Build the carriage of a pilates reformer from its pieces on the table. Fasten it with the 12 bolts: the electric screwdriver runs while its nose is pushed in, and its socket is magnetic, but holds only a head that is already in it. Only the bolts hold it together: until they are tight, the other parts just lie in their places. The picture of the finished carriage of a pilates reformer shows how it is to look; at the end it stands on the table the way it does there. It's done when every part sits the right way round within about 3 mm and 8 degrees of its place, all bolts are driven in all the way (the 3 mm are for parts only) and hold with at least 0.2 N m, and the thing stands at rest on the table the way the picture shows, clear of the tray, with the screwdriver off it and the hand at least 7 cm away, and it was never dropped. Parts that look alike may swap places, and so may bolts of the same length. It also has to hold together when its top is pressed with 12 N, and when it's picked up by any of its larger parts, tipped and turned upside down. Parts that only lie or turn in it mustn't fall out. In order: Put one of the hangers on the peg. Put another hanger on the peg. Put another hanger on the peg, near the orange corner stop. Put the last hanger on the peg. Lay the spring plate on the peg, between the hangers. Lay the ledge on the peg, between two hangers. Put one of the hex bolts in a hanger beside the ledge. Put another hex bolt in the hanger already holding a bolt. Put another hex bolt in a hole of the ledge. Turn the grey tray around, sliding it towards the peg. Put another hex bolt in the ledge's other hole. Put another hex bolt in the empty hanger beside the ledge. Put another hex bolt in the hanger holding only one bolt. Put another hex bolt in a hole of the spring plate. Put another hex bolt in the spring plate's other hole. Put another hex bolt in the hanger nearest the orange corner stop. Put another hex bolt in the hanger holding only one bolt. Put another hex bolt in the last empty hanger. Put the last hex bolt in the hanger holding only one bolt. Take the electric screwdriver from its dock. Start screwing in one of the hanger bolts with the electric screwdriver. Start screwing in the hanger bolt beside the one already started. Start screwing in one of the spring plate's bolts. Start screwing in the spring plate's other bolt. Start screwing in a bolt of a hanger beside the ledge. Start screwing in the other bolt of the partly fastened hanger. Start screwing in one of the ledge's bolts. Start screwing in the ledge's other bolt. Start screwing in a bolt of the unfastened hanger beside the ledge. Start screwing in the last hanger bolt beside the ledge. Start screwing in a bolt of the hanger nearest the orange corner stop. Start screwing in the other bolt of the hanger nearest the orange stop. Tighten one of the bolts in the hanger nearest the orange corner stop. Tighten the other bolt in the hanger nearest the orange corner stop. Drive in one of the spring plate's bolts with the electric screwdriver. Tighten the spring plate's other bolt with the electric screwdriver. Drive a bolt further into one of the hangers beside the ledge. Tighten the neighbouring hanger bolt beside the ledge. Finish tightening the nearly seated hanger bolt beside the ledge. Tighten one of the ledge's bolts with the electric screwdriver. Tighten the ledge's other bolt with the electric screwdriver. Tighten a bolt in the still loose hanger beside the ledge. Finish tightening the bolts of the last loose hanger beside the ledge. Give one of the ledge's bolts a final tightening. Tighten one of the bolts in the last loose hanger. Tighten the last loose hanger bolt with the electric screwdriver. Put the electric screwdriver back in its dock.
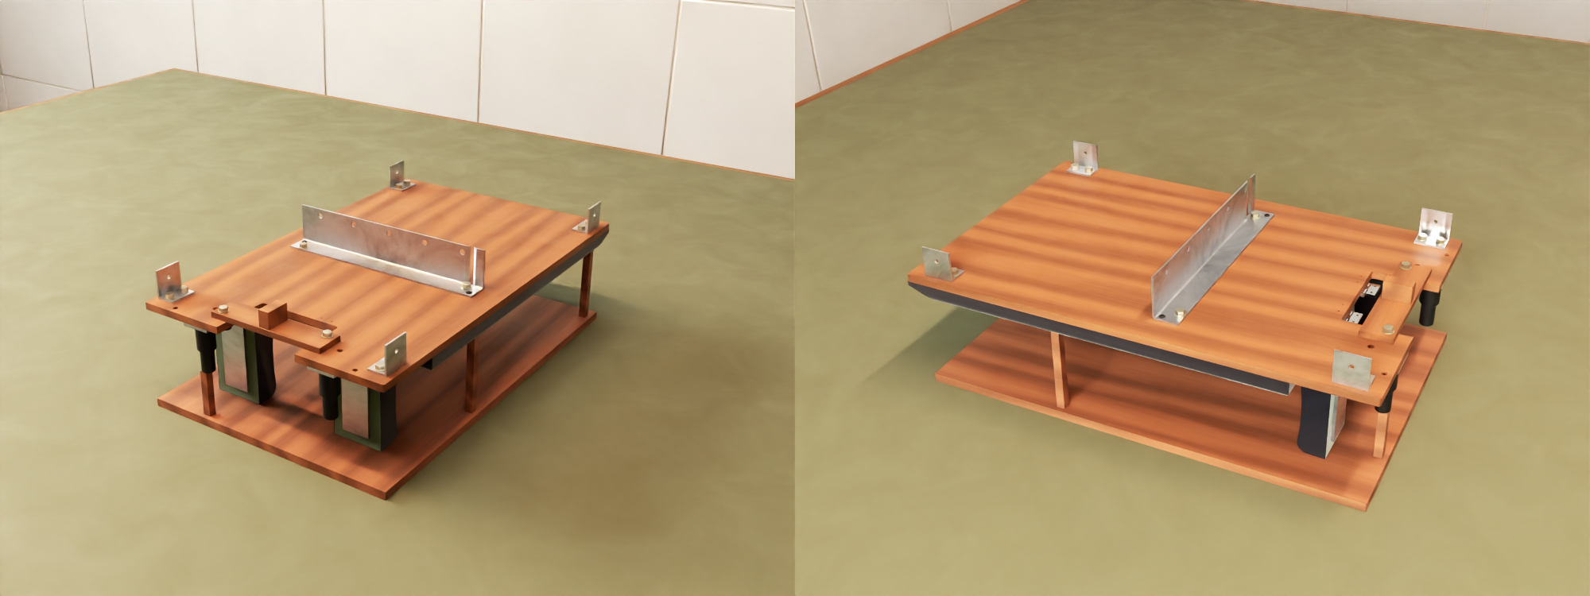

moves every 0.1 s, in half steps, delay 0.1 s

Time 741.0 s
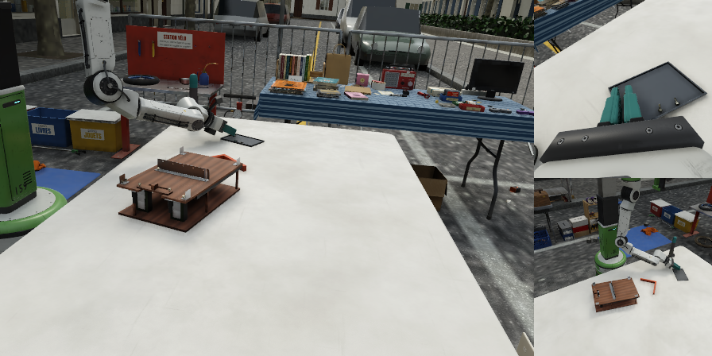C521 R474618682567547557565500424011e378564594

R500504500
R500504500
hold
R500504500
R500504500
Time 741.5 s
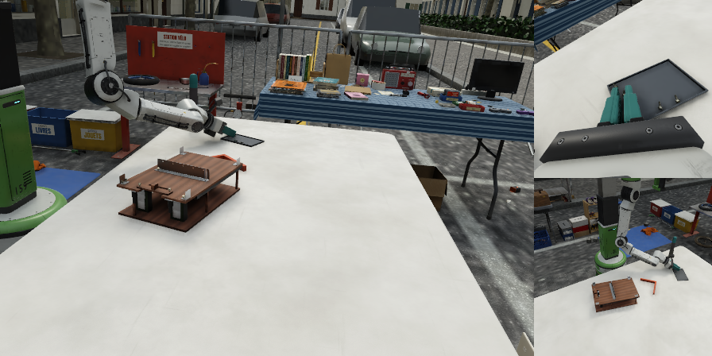C521 R474619682567547557565500424011e379564593

R500504500
R500506500
R500500500
hold
hold
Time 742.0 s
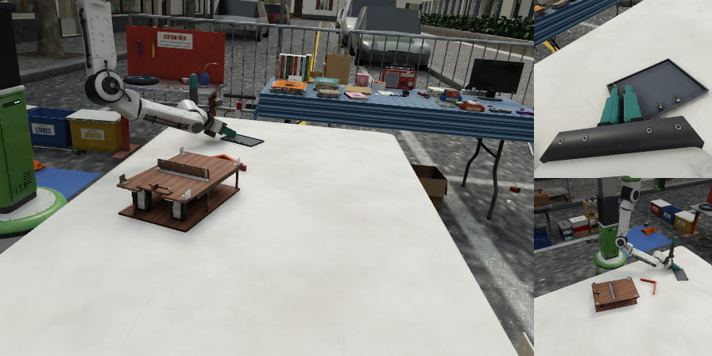C521 R474619682568546557565500424011e379564593

hold
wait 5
R498498500
R498496502
R503496505
R507500505
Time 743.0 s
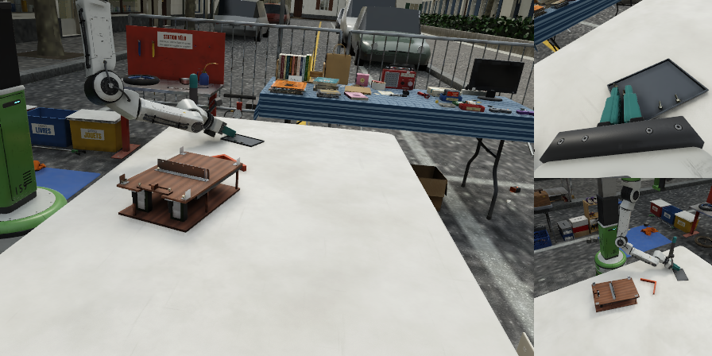C521 R474619682567547557565500424011e378564593

R507500505
R505498505
R504498503
hold
hold
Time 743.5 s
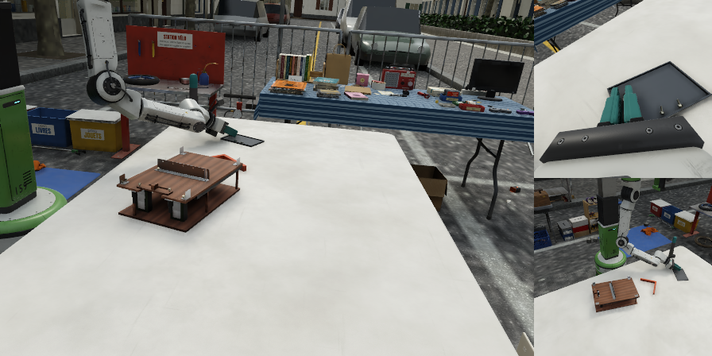C521 R475619683567547557565500424011e380565595

R500500500500500500489
hold
hold
hold
hold
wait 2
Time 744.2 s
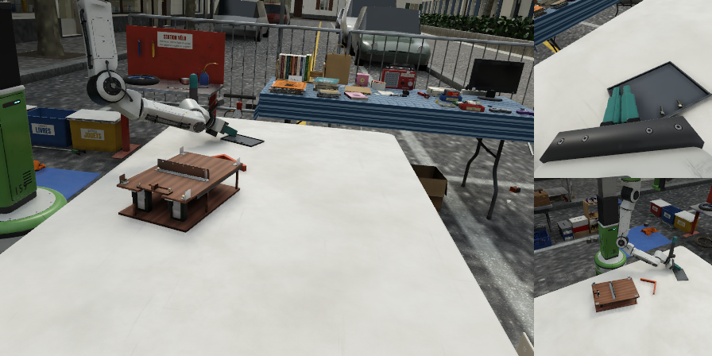C521 R475619683567547557565500424005e380565595

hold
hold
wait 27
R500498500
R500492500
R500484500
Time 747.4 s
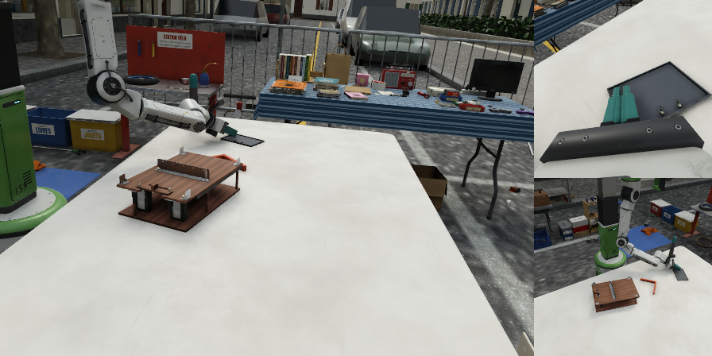C521 R476619683567547557565500424005e380565595

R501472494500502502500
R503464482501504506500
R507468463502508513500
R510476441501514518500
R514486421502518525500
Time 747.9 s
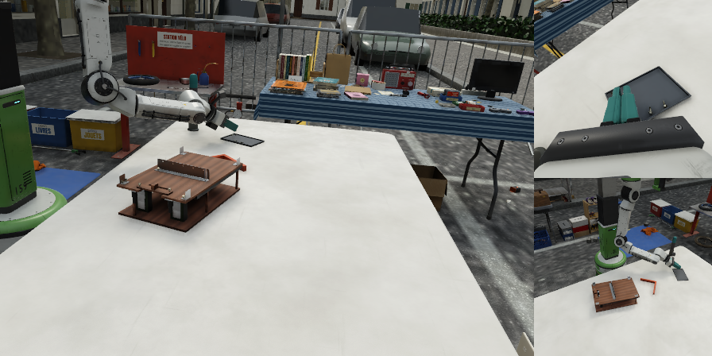C521 R476611677567551554561505421005e375565594

R514494409503522529500
R513502403503524529500
R511508402503524527500
R511506402503526527500e485498493
R509502402503526527500
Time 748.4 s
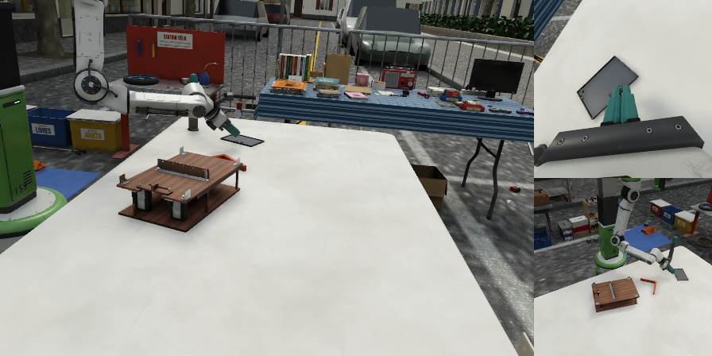C521 R479611652562566543539521411005e370564589

R507496402504528525500e488500498
R505492401506528523500
R503490401506530523500e494500499
R501492401504530523500
R499494402504530523500e500500502
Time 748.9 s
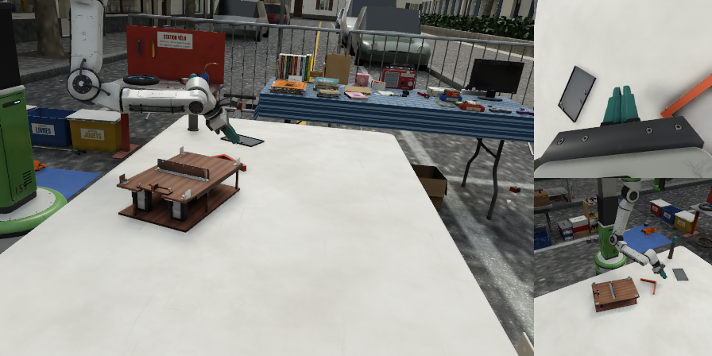C521 R481610628556576532512531406005e367563588

R497492402504532521500
R494486404506532521500e506500499
R494482404507532519500
R496486406507532519500
R496490404505534517500
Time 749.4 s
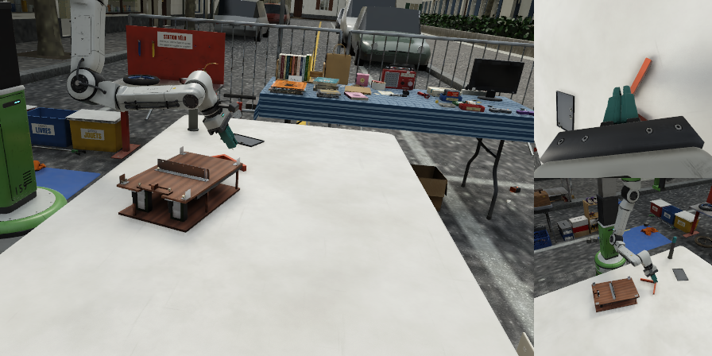C521 R479606599547586521474536410005e369563587

R494492404505536517500
R492490403507536517500
R492478407507536516500
R491466409507536516500
R491460413508536514500
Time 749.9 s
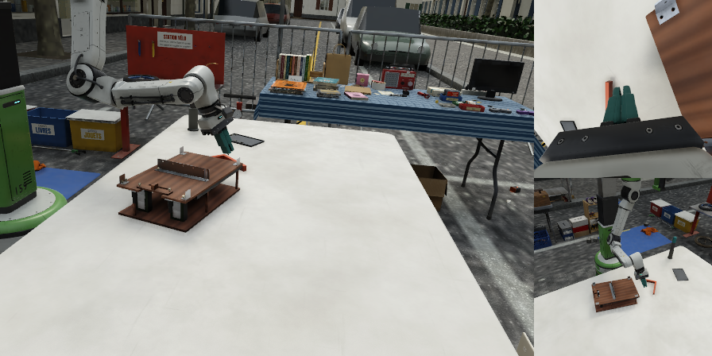C521 R477602573538592513441535427005e373559578

R488458415508536514500
R486464414508538514500
R487474412508540514500
R487486410510544512500
R485492410510546512500
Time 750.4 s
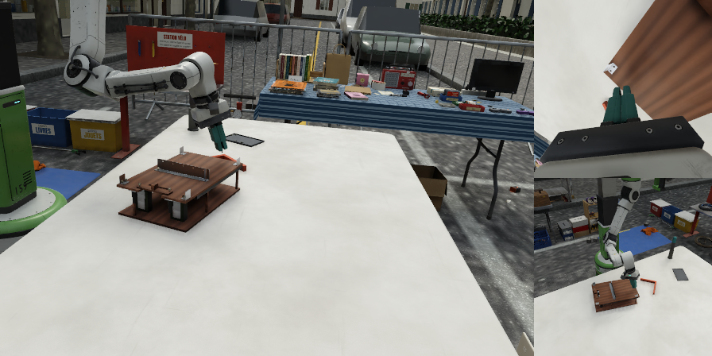C521 R474593549530595508415530456005e377551566

R484494408512548512500
R484490408512550512500
R481482411514552511500
R480476417515552509500
R480482426515550509500
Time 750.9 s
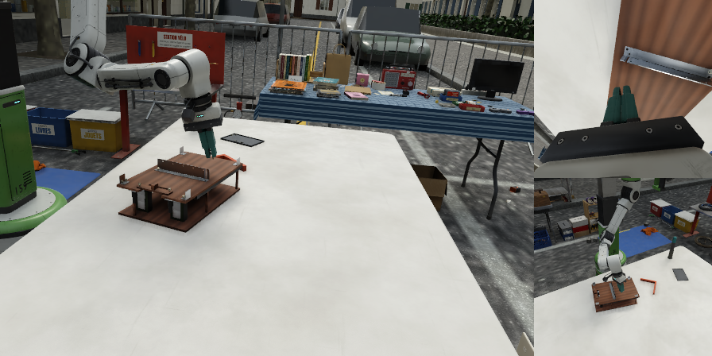C521 R470591527523597508403524499005e381543557

R483496436513544508500
R488506453509532506500
R493510468506522503500
R496508485
R499502496500504500500
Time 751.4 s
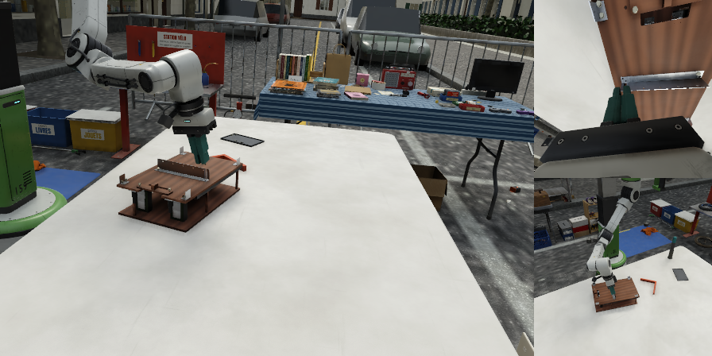C521 R466591512521597511408516536005e385536552

hold
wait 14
R498502500
R498506498
R498508498
R500508500
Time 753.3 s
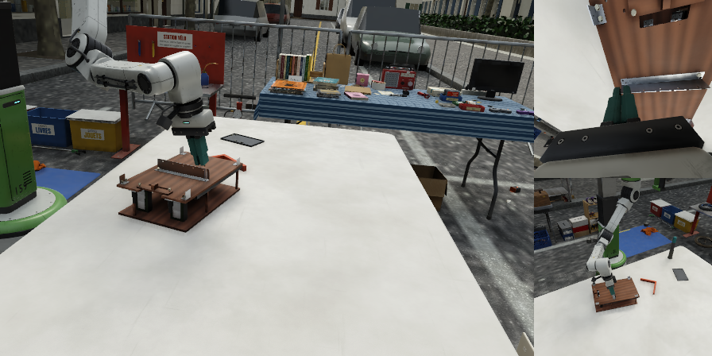C521 R466591511521597511408516537005e385536552

R500508500
R500508500
R500508500
R500510500
R498510498
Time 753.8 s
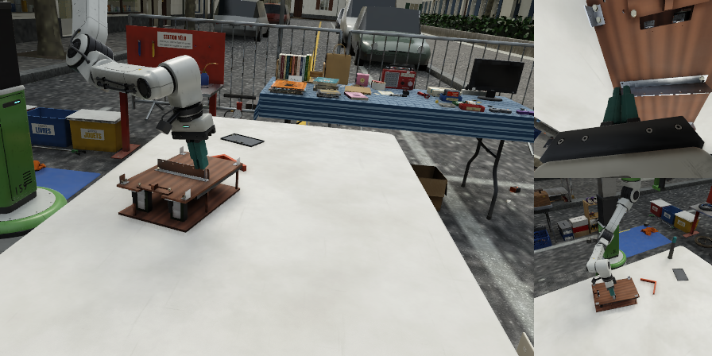C521 R466593511521597511408516537005e385536553

R498508498
R500508498
R500508498
R500508500
R500508502
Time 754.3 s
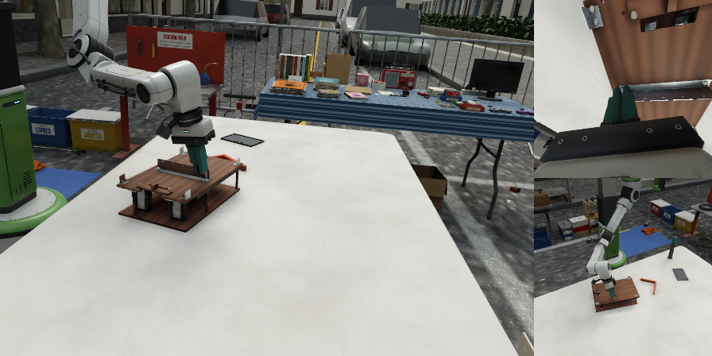C521 R465596511521597511408516537005e386537553

R502510502
R502508502
R500508502
R500508502
R500508502
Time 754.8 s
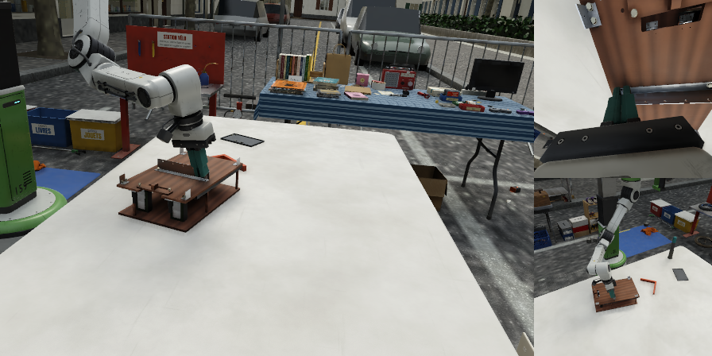C521 R466598511521597511408516537005e386537553

R500506500
R500504500
R500500500
hold
hold
